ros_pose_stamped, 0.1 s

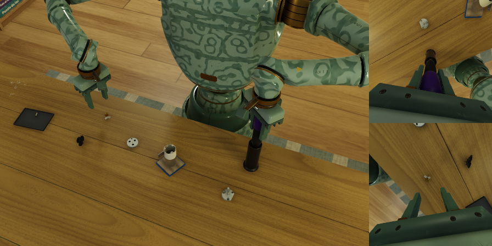R 368 -317 74, 0 0 -100, 93 -36 0, 50. L 389 223 173, -1 0 -100, -66 -76 0, 35. Base. Camera 1075 285 989, -60 -25 -76, -37 93 -1
right_pose: {position: {x: 0.3685, y: -0.3171, z: 0.0737}, orientation: {x: 0.825, y: 0.565, z: 0.002, w: 0.001}}
right_gripper: {position: 0.0496}
left_pose: {position: {x: 0.3888, y: 0.2230, z: 0.1731}, orientation: {x: -0.937, y: 0.350, z: 0.003, w: 0.000}}
left_gripper: {position: 0.0346}
base: {forward: 0.0000, left: 0.0000, turn_left: 0.000}

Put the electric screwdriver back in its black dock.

right_pose: {position: {x: 0.3681, y: -0.3176, z: 0.0733}, orientation: {x: 0.825, y: 0.565, z: 0.002, w: 0.000}}
left_pose: {position: {x: 0.3886, y: 0.2227, z: 0.1734}, orientation: {x: -0.937, y: 0.350, z: 0.003, w: 0.000}}
left_gripper: {position: 0.0005}
